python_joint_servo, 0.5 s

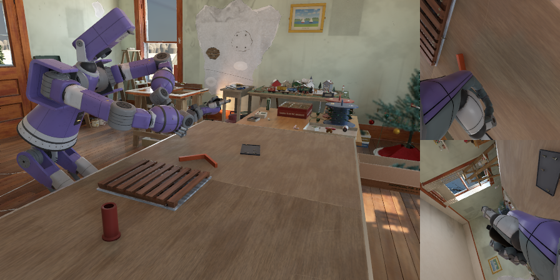R joints 105 12 -87 66 85 26 138, 691 138 1044, 16 66 73, 82 33 -48, 0, tips 67 95 79, 21 34 77, 5 29 63, -11 28 59. L joints 142 29 -125 118 54 -65 -3, 542 125 847, 58 62 -52, -20 74 65, 0, tips 18 -40 107, 19 -52 108, 6 -45 62, -10 -44 55. Torso joints 326. Base. Camera 903 -1244 1237, -17 94 -29, 98 18 2
right.servo_j([1.829, 0.214, -1.520, 1.157, 1.490, 0.455, 2.401])
right.gripper.move(0.000)
right.move_thumb(0.067, 0.095, 0.079)
right.move_index(0.021, 0.034, 0.077)
right.move_middle(0.005, 0.029, 0.063)
right.move_ring(-0.011, 0.028, 0.059)
left.servo_j([2.481, 0.501, -2.179, 2.054, 0.934, -1.140, -0.049])
left.gripper.move(0.000)
left.move_thumb(0.018, -0.040, 0.107)
left.move_index(0.019, -0.052, 0.108)
left.move_middle(0.006, -0.045, 0.062)
left.move_ring(-0.010, -0.044, 0.055)
torso.move(0.326)
base.move(0.000, 0.000, 0.000)

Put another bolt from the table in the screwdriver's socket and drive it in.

right.servo_j([1.800, 0.218, -1.499, 1.189, 1.518, 0.447, 2.336])
right.move_thumb(0.064, 0.096, 0.079)
right.move_index(0.021, 0.034, 0.073)
right.move_middle(0.005, 0.031, 0.061)
right.move_ring(-0.011, 0.029, 0.058)
left.move_thumb(0.020, -0.056, 0.096)
left.move_index(0.023, -0.036, 0.096)
left.move_middle(0.006, -0.044, 0.063)
